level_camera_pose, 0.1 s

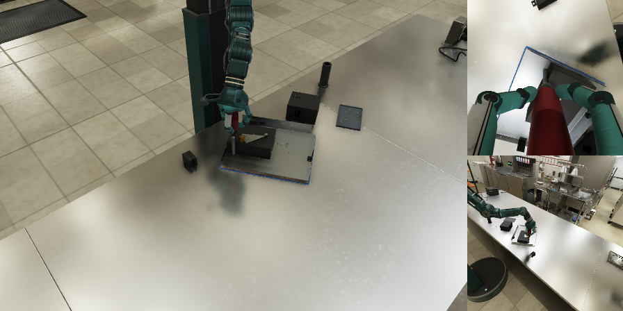R -4 780 950, 0 100 5, 32 -5 95, 28, tips 0 -21 151, 21 12 152, -20 11 151. Base. Camera 932, 0 69 72, 100 0 0
R499695488500600505532495595028t500500500i500500500m500500500 B500500500

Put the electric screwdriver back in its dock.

R499695488500600505532495595014t498519491i465494481m530478477
